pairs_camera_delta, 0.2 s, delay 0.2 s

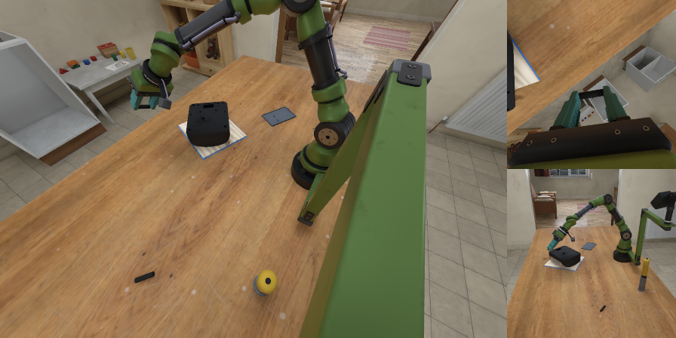R -355 -210 546, -68 34 65, -57 31 -76, 43. Camera 537, 0 -59 -81

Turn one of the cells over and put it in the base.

position x=-17 y=-50 z=+4 rotation rx=+11.2 ry=-10.2 rz=-7.5 grip=-5
